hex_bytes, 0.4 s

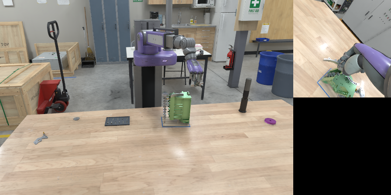R 274 414 1085, -1 100 3, 29 4 -96, 0, tips 15 41 122, 23 54 121, 6 55 122, -8 29 64, -17 31 57. Base. Camera 659, -1 42 91, 100 1 0

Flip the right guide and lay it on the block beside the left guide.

6407537A67FB836AFEFFF7FC7F2800800800800800800800800800800800800800800800800
